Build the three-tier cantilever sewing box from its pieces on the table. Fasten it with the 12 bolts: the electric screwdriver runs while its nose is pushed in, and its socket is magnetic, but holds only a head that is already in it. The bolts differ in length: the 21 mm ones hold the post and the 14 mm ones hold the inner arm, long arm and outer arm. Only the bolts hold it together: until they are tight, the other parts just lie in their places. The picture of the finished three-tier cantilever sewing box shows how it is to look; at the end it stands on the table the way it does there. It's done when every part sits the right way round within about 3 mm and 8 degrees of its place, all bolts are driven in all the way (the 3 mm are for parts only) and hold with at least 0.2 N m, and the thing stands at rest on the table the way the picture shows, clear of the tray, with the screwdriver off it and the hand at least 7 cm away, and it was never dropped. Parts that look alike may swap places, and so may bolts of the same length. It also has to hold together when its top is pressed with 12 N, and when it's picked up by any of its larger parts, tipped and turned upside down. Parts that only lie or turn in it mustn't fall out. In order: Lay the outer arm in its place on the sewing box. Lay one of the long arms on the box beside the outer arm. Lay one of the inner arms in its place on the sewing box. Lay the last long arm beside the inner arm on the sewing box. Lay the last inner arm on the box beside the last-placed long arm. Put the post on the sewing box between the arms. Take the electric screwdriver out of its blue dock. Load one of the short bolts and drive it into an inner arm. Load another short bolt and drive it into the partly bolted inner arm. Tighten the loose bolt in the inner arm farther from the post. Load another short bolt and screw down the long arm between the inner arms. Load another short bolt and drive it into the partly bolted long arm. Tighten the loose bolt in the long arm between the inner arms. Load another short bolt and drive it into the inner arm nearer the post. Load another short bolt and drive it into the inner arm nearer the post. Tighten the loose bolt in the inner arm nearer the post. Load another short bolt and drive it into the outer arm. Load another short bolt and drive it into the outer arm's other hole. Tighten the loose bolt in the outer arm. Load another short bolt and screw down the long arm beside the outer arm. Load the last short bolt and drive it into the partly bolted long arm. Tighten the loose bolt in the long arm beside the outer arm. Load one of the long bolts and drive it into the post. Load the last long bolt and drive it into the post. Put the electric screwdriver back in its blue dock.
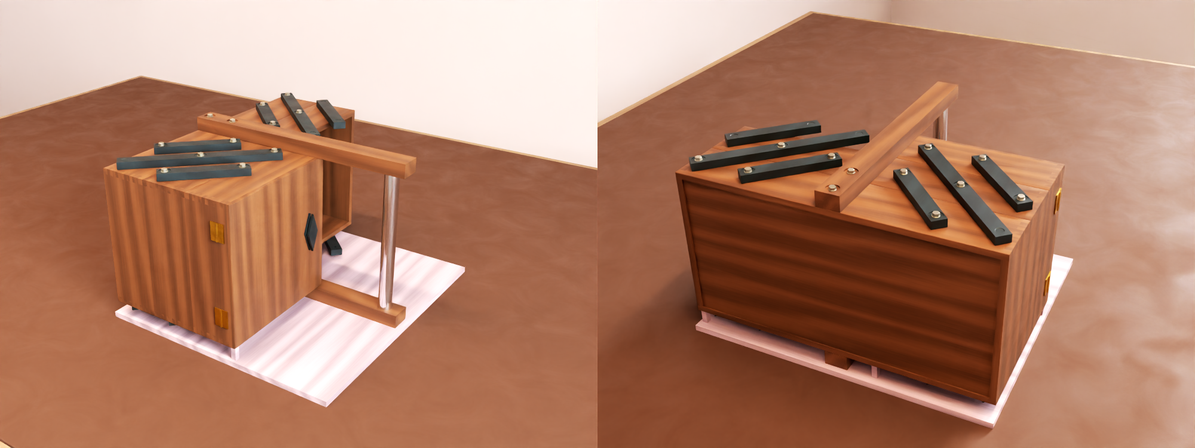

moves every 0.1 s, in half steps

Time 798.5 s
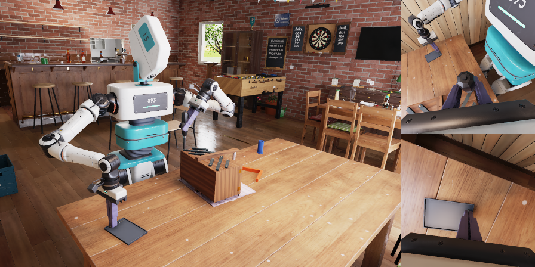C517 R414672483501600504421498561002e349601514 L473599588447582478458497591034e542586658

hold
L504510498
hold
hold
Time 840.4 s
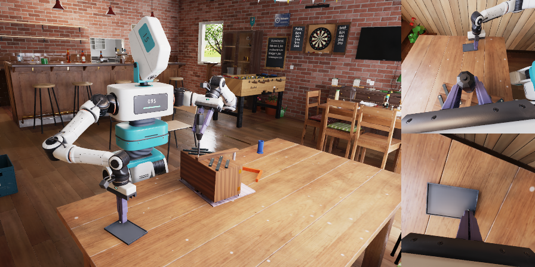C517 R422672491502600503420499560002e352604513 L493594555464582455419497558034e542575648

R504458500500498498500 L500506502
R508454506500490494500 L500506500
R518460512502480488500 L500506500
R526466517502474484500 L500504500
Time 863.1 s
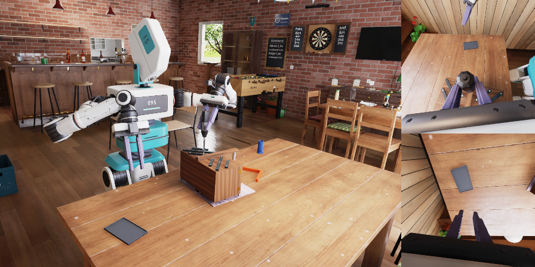C517 R445609480523589461588499548030e361581504 L499591559465582455419497558034e543573654

hold
hold
hold
hold
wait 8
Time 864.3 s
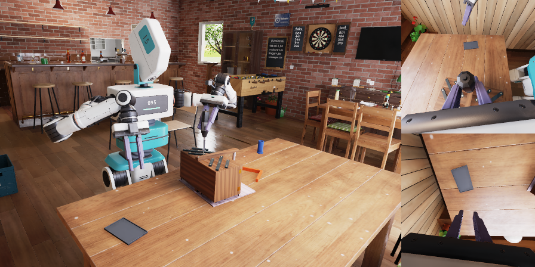C517 R445609480523589461587499548030e361581504 L499591559465582455419497558034e543573654

hold
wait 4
L502500500
L502504500
L502506502
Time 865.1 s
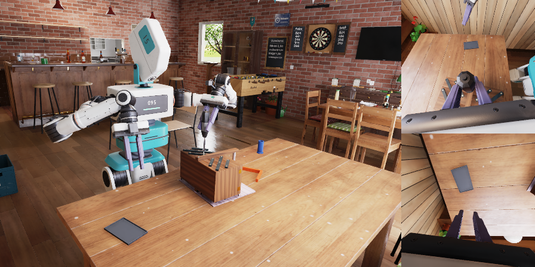C517 R445609480523589461587499548030e361581504 L499592559465582455419497558034e543573654

L502506502
L500506500
L500504500
hold
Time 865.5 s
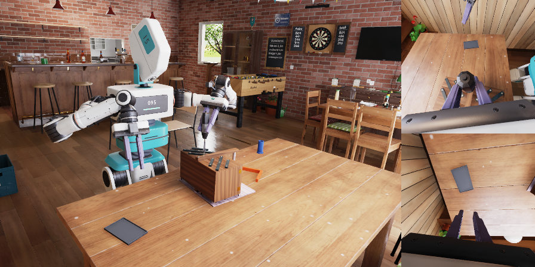C517 R445609480523589461587499548030e361581504 L499593559465582456419497558034e543574655

hold
hold
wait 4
L500500500
L500502500
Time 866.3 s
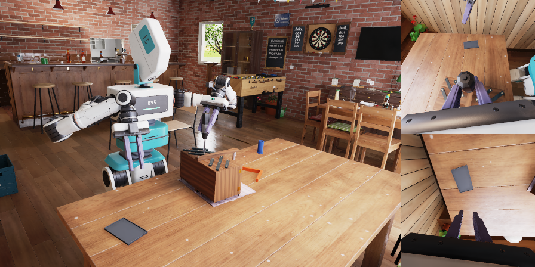C517 R445609480523589461587499548030e361581504 L499593559465582455419497558034e543574655

L500506500
L500506502
L500508502
L500508500
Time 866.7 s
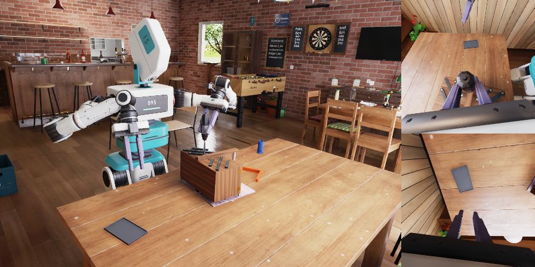C517 R445609480523589461587499548030e361581504 L499595559465582455419497558034e543575656

L500508500
L500508500
L500508500
L500510500
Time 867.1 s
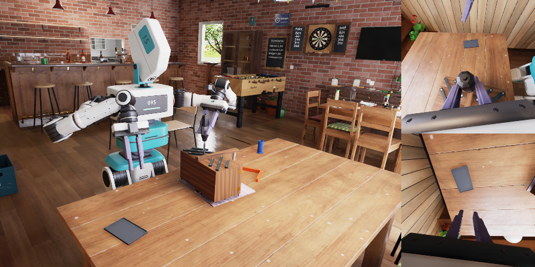C517 R445609480523589460587499548030e361581504 L499596559465582455419497558034e543575656

L500510500
hold
hold
hold
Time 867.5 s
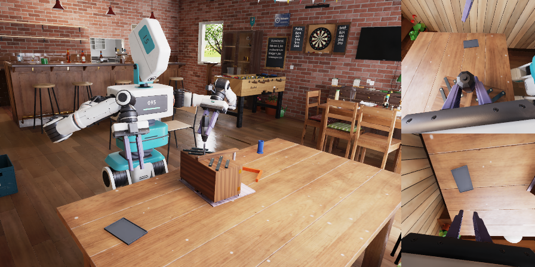C517 R445609480523589460587499548030e361581504 L499597559465582455419497558034e543576656

hold
hold
L500508500
hold
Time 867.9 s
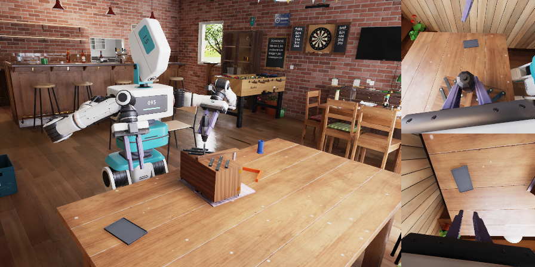C517 R445609480523589460587499548030e361581504 L499597559465582455419497558034e543576656

hold
L500508498
hold
hold
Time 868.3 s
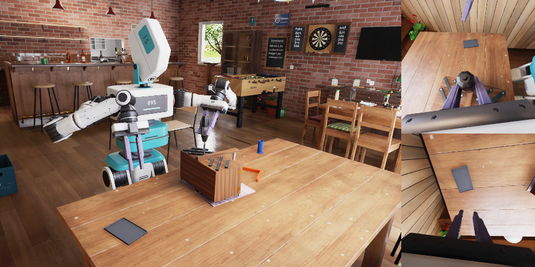C517 R445609480523589460587499548030e361581504 L499597559465582455419497558034e543576656

L500508500
hold
L500510500
hold
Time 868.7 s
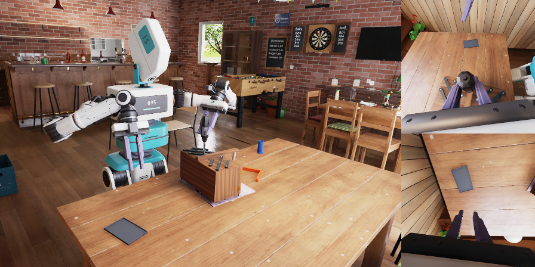C517 R445609480523589460587499548030e361581504 L499597559465582455419497558034e543576656

hold
hold
hold
hold
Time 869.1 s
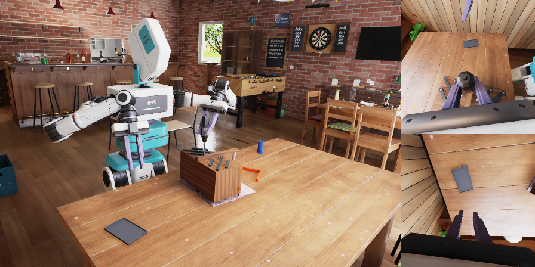C517 R445609480523589460587499548030e361581504 L499597559465582455419497558034e543576656

hold
L500510498
hold
hold
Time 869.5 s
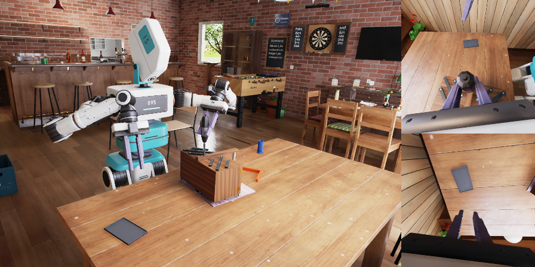C517 R445609480523589460587499548030e361581504 L499597559465582455419497558034e543576656

hold
hold
hold
hold
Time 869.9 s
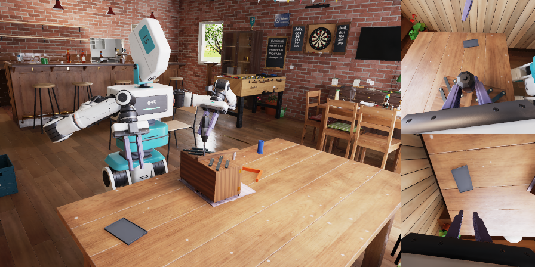C517 R445609480523589460587499548030e361581504 L499597559465582455419496558034e543576656

L500510500
hold
hold
L500508498500500498500
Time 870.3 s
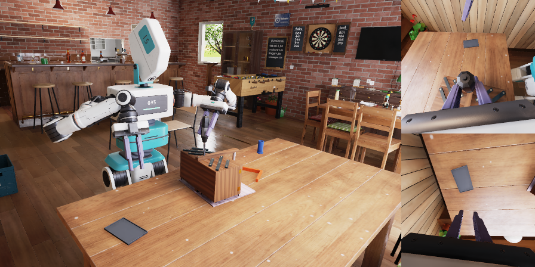C517 R445609480523589460587499548030e361581504 L499598559465582455418497558034e543576656

hold
hold
L500510500
hold
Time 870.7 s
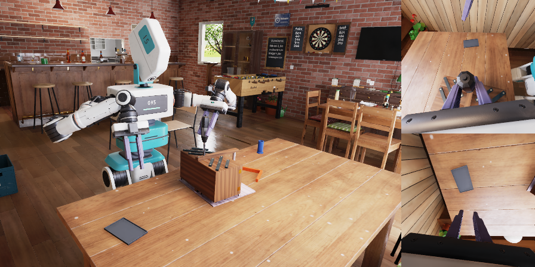C517 R444609480523589460587499548030e361581504 L499598559465582455418497558034e543576656

hold
hold
hold
hold
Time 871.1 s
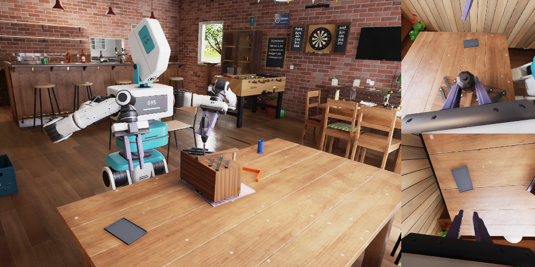C517 R444609480523589460587499548030e361581504 L499598559465582455418497558034e543576656

L500510498
hold
hold
hold
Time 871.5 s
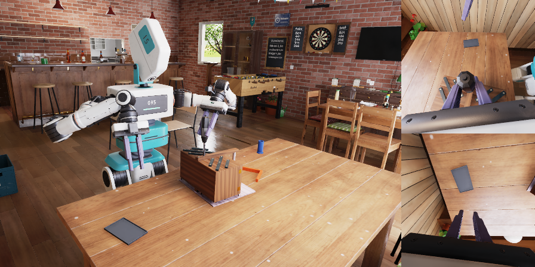C517 R444609480523589460587499548030e361581504 L499598559465582455418497558034e543576656

hold
L502510500
hold
hold
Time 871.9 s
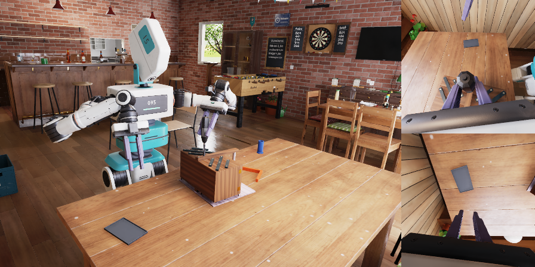C517 R444609480523589460587499548030e361581504 L499598559465582455418497558034e543576657

L500510498
hold
hold
hold
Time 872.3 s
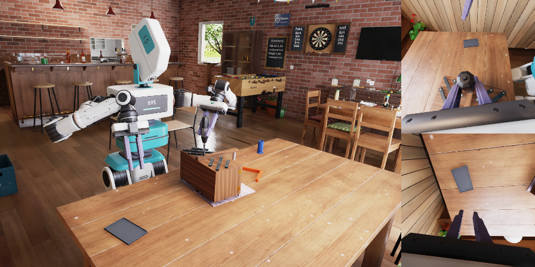C517 R444609480523589460587499548030e361581504 L499598559465582455418497558034e543576656

hold
hold
hold
hold
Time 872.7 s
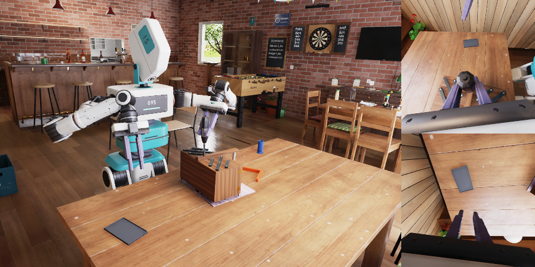C517 R444609480523589460587499548030e361581504 L499598559465582455418497558034e543576656

hold
hold
hold
hold
